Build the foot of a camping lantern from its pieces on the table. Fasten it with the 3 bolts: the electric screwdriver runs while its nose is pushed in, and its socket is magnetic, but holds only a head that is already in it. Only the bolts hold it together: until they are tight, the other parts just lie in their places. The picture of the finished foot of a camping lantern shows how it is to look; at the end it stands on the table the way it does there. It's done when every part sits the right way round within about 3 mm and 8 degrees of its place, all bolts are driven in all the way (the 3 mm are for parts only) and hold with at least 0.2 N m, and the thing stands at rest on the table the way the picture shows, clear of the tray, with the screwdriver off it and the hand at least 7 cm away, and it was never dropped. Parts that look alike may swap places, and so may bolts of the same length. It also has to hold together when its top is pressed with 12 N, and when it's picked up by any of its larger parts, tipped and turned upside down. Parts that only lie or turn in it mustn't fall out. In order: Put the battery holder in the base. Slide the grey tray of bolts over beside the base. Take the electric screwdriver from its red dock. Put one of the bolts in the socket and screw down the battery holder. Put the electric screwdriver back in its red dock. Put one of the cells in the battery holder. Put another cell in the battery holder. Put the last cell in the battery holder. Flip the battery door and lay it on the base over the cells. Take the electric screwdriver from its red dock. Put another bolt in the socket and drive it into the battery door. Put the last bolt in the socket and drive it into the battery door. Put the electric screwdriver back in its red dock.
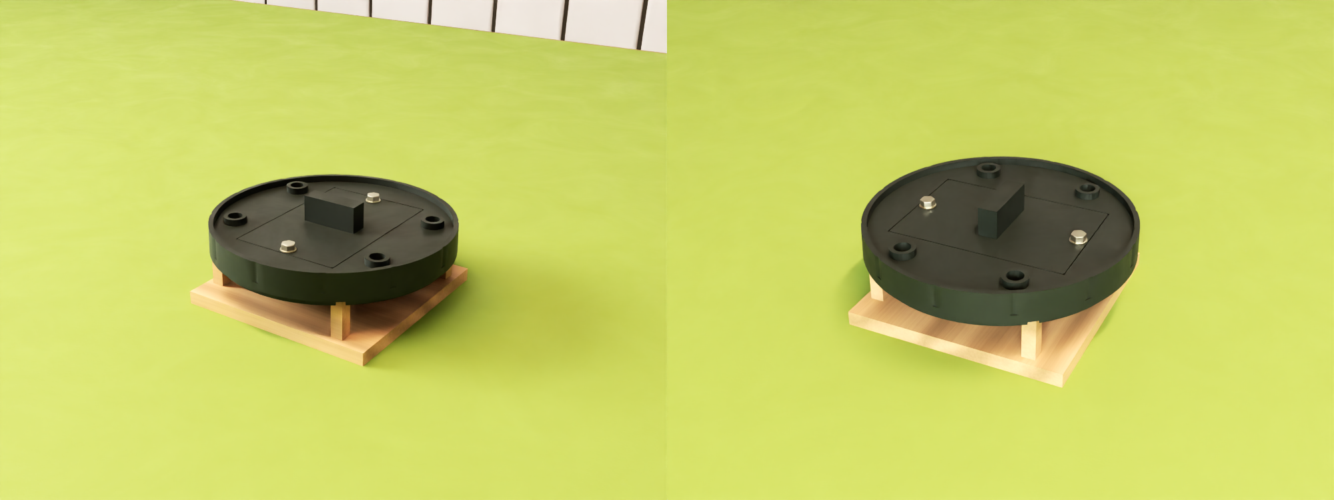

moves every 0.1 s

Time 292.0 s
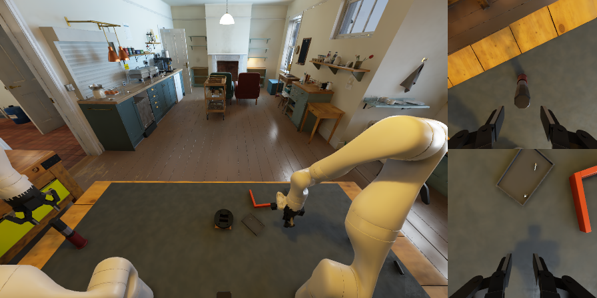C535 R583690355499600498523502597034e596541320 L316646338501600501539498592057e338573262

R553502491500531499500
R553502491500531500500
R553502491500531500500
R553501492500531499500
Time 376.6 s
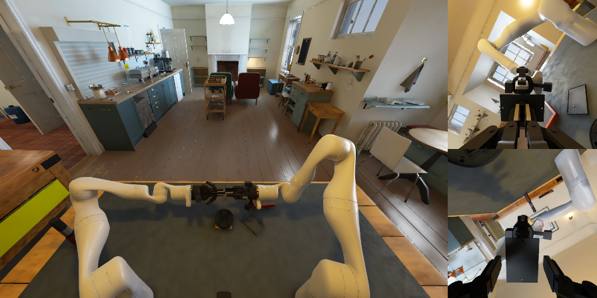C535 R501656378400501502498451413065e606582369 L498657377600500500500584446007e344634360

R522500500501500499500 L498501500500500501500
R534501500504500497500 L491502499501501503500
R540503500507499493500 L486504499502501508500
R538505500513498487500 L489509497505502516500
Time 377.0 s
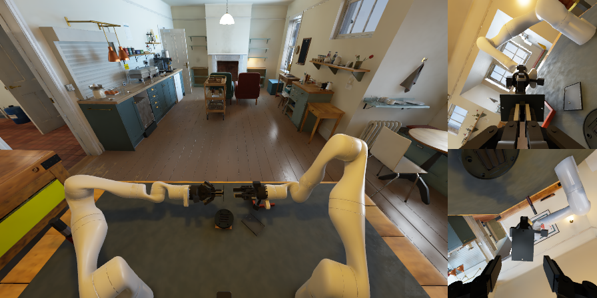C535 R512656378400504502496454411065e613578364 L496657376600503500497585447007e343626358

R531506500518497482500 L496514495507503522500
R524506500519496481500 L502516495508504525500
R518505500517495482500 L504517495509505526500
R512504500513496486500 L506516495508506526500
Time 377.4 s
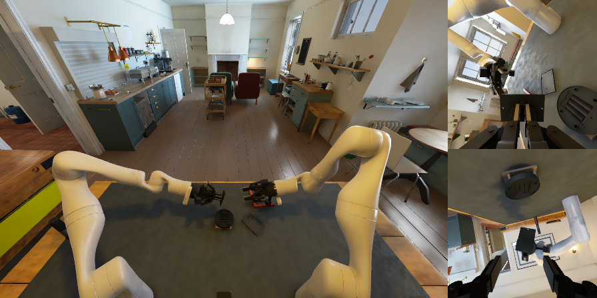C535 R525659378405530502492481402065e609562350 L494665374592539497464583458007e358590356

R508504500509497490500 L505516496508505526500
R507504500507497491500 L505515496507506525500
R507503500509495490500 L504514495507507524500
R511505500513493485500 L503512496506507523500
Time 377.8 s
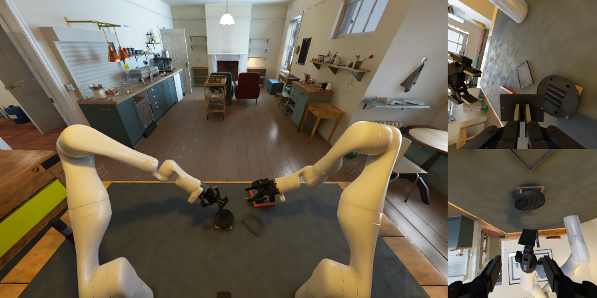C535 R528661377410543502495495400065e605556344 L496672372573569495433568471007e389561349

R514506499515491481500 L503511496505506522500
R517506500516489479500 L503511497504506521500
R517506500516487479500 L503511496504507519500
R517506501516485478500 L503510497503506517500
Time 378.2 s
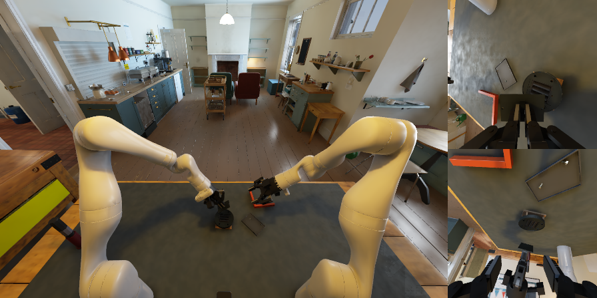C535 R535664377425566502513518402065e596546332 L497677371550587494414548482007e416550340

R517506500514484478500 L503509497502505515500
R517507500513483477500 L502507498502504513500
R518507501512482477500 L501507497502504511500
R517506500510481478500 L502508497501505512500
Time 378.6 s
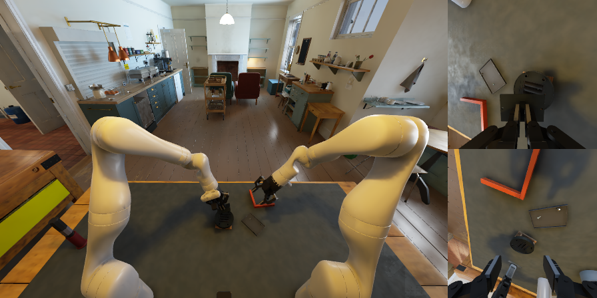C535 R542667377449586502543527414065e587541322 L498680370532594494406532489007e430548336

R517506500508481479500 L502512497501506515500
R517506499507481479500 L503517496501508520500
R516506499506481479500 L503523495501509522500
R516505499504481479500 L503527496501508520500
